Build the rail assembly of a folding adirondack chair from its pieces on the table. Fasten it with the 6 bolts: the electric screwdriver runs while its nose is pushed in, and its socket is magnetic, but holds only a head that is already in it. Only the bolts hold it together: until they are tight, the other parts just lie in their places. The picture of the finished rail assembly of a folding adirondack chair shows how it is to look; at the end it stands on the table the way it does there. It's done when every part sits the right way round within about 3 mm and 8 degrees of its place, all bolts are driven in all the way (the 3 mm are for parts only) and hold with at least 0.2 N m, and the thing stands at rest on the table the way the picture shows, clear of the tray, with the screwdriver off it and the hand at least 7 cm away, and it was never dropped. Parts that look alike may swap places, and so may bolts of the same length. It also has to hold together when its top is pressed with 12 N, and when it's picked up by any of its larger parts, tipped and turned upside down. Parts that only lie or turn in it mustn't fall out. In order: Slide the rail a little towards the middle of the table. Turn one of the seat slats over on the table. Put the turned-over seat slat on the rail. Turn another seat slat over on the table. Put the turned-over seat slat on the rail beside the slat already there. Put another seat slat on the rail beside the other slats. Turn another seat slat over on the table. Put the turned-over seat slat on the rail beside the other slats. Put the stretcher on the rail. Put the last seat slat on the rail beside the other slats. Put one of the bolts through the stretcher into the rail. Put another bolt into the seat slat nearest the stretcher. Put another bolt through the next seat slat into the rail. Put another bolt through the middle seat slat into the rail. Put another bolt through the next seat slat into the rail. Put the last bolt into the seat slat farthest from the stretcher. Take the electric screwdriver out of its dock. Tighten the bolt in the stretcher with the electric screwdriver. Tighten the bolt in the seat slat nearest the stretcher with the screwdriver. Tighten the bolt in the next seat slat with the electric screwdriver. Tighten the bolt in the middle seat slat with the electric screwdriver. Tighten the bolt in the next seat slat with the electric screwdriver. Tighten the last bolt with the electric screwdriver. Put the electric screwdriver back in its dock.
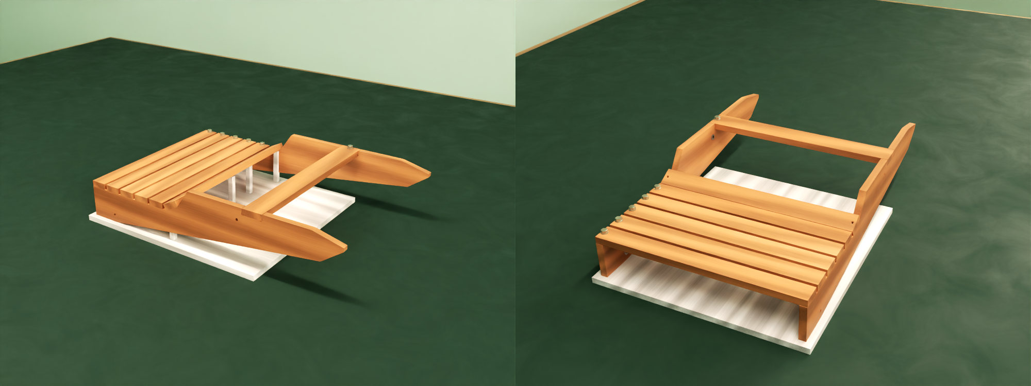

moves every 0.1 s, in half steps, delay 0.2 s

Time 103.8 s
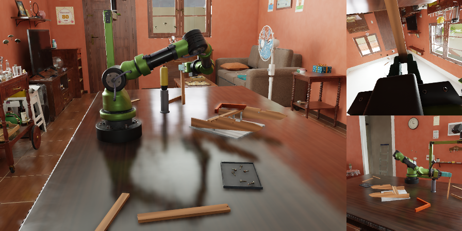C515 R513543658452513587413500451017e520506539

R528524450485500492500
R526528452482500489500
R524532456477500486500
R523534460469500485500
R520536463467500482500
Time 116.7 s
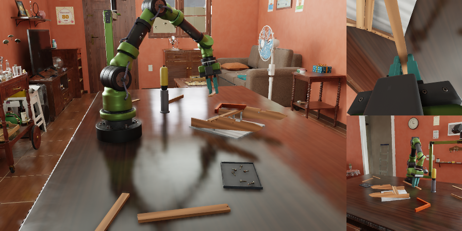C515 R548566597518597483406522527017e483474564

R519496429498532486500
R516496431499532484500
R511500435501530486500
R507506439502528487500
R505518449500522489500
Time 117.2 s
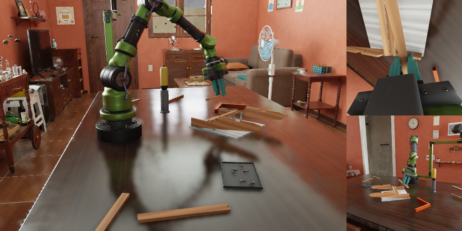C515 R553565578525594477422534553017e479471560

R504528463499514493500
R504536478499508496500
R502538490
R499532496
R499522499
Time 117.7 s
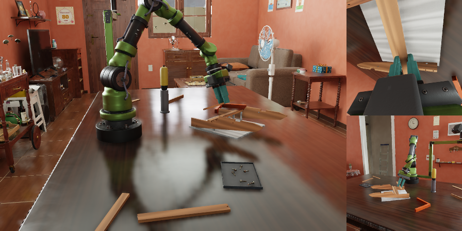C515 R554573569528592474432538563017e481472561

R500512500
R500504500
hold
hold
hold
hold
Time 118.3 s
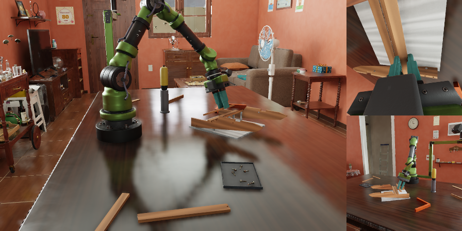C515 R554576569528592474432538562017e482473562

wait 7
R500504500
R500508500500502500500
R501512499
R503514497
R501514499e501508516
R500512500499500499500
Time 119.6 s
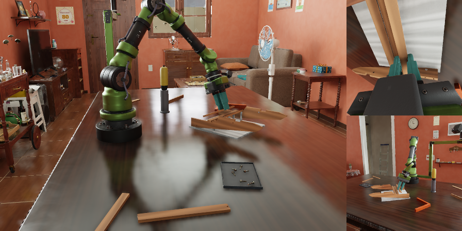C515 R554578568528592474432538563017e483474563

R499508501
R500506500
Re498504507
R500500500
hold
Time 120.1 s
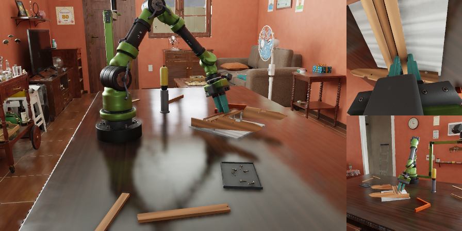C515 R554581568528592473433539563017e483475566

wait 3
R500500500500500500515
R500500500500500500506
hold
hold
R500498500
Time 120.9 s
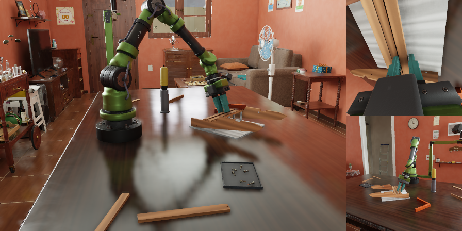C515 R554581568528592473433539563025e483475566

R500494500
R500484500e490496504
R500470500
R500464500
R501466499
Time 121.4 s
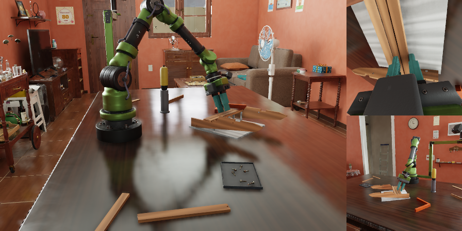C515 R554577568528592473433539563023e480474566

R501478499
R500490500
hold
R500500500
hold
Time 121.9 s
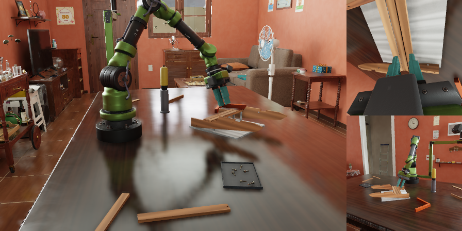C515 R554572568528592473433539563023e478472564

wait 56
R500500500500500500521
R501494504500496503500
R504486510498492504500
R506474519497486506500
R509462527495480507500
R511452536494474508500
R510450543494470511500
R509454546492468512500
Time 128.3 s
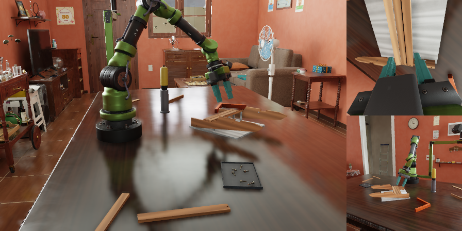C515 R555565573527593474423537552044e478471563

R508462547492466512500
R504466545494466511500
R501468545495468513500
R501472548495466513500
R502474550494466511500
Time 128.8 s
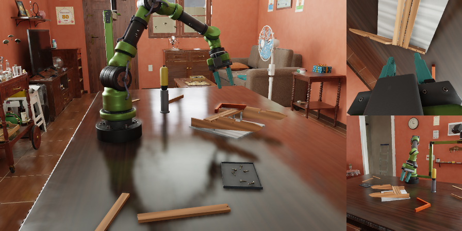C515 R557554586525594476408530524044e480473564

R501476548495466510500
R497480547495466510500
R494482546495466510500
R495484548495466510500
R495484548495466510500
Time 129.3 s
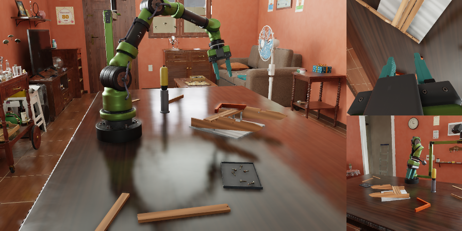C515 R557547599522595479402520492044e482476568

R494482546495466510500
R491484546495466510500
R490486545497466511500
R488488543498464510500
R487492545497464508500
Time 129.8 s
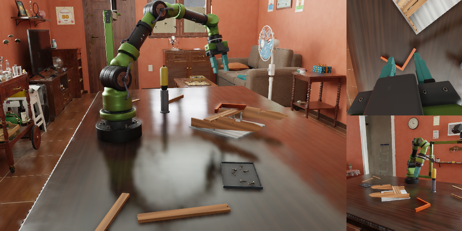C515 R555543612519596481409510460044e485481572

R484496545497466508500
R481496545497466508500
R481496545497466508500
R480496546497464508500
R480498543497464508500
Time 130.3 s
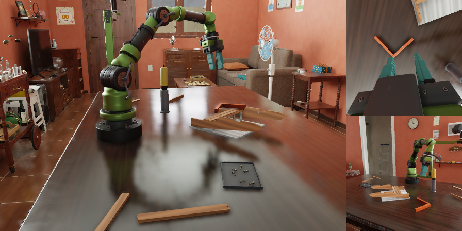C515 R551541624516597484426501432044e487486578

R478498542498466507500
R474502540498466507500
R470504538498464507500
R470504538500464508500
R472506537500466508500
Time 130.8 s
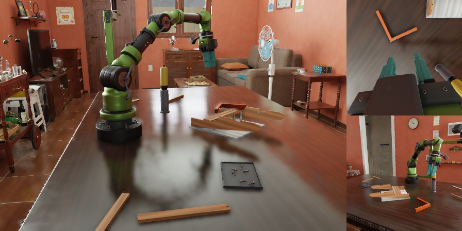C515 R545541635514598486453494412044e487490583

R470508536498466507500
R467508535498464507500
R467510535498464507500
R469512534500464506500
R465516533500464506500
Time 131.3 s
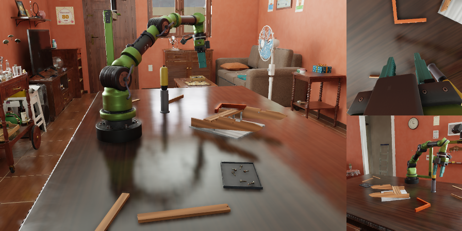C515 R536542645511599489485491402044e486495588

R463516531500464506500
R465516530500466506500
R463516531501466507500
R462516530501464507500
R461520525500464506500
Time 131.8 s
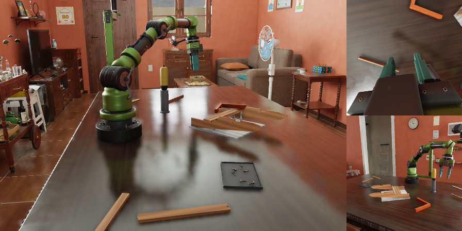C515 R526547654509599492519490402044e483497591

R458526525501464504500
R457528524501464504500
R457530521501464504500
R457532521501466504500
R458532520503466506500
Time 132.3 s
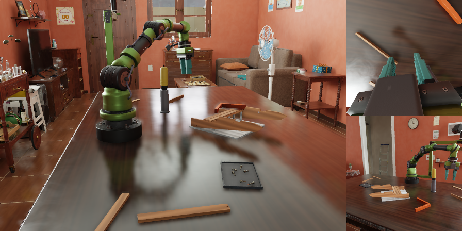C515 R515553661506600495551492414044e480496592

R457536518503464506500
R457542515501464504500
R454548512503466503500
R459548511503470503500
R466542510503474503500
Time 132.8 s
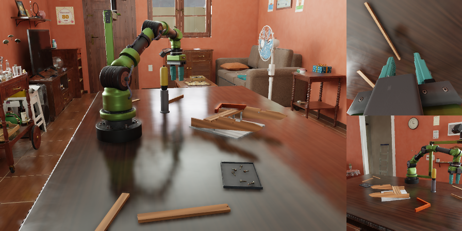C515 R503564666503600498577496436044e479496593

R476532509501480501500
R486522505501488501500
hold
R499502501500498500500
hold
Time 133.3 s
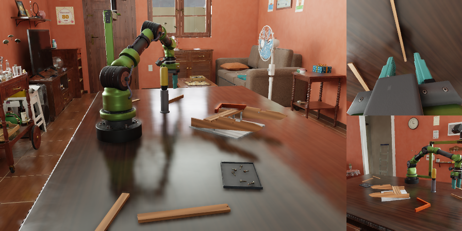C515 R496573668501600500588499452044e478497594

R500500500
hold
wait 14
R503504500500500500505
R507516502
R514530503
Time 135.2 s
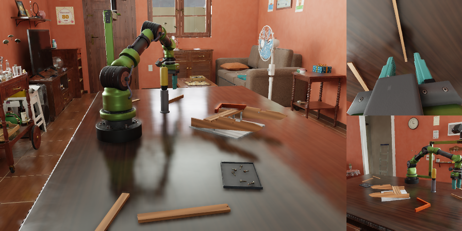C515 R496573668501600500588499452044e478497594

R521546505501502501500
R524554505500502503497
R520550504
R513540502
R506528500501500499507
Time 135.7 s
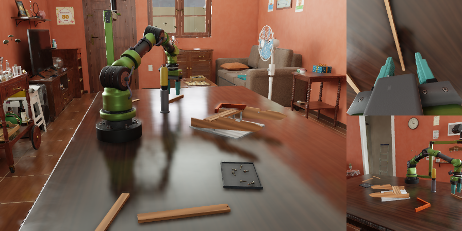C515 R501583669500600499587500452049e482505597

R504518499
R506506497
R509500498
R510500496
R510498493
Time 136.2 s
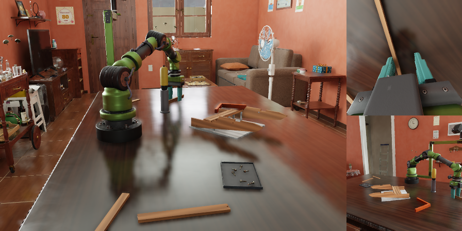C515 R503589668500600500588500452046e483507597

R510494493
R504488499
R493484504
R483484505
R479490506
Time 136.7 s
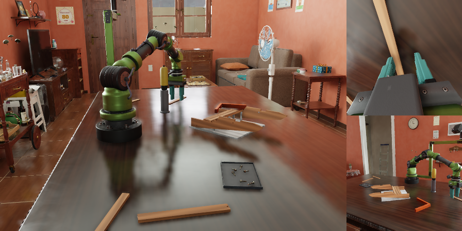C515 R505587668500600500587500452046e483506596

R480494508
R487498504
hold
R500500500
hold
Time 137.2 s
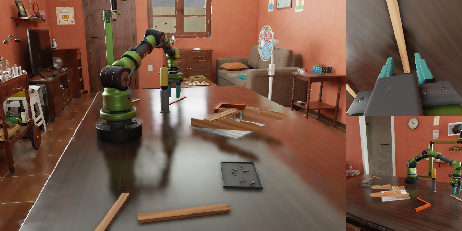C515 R500585669500600500588500452046e481504597

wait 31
R499502499500500500490
R496508496
R493516495
R493524495
R495526494
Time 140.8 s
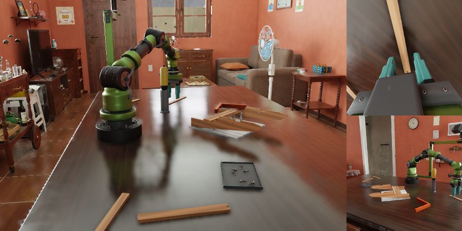C515 R500587668500600500588500452036e481504597

R499524496
R501518499
R500512500
hold
R500504500499500499465
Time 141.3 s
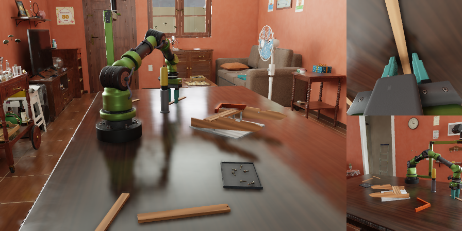C515 R499592667500600500588500452035e482506597

hold
R500504500500500500500
hold
hold
hold
hold
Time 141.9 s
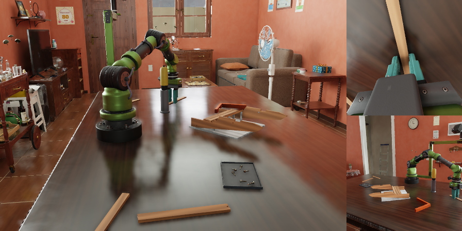C515 R499592668500600500588500452017e482506597

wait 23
R500502500
R501494499
R501484499
R501468499
R503456497500504500500
R510454493499510499500
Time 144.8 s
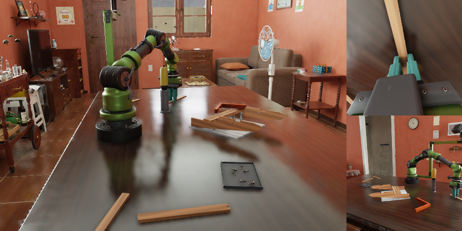C515 R499588667500600500588500452017e481504596

R518460487499518499500
R525470480497526497500
R529480476497530497500e511486485
R532486473497532497500
R534488469497534497500
